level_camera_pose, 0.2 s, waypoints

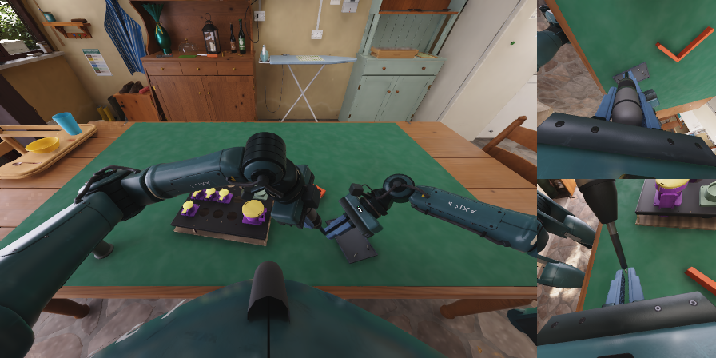R 176 467 261, -70 68 -19, -25 1 97, 8. L 95 342 237, 48 87 14, 31 -31 90, 35. Base. Head 0 44. Camera 543, 0 70 72, 100 0 0
R544617315430568481475501597008 L524586309548587514531469590035 B500500500 E500500

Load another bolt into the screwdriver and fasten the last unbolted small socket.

R544617315430568481475501597016 L524585309548586514531469590025
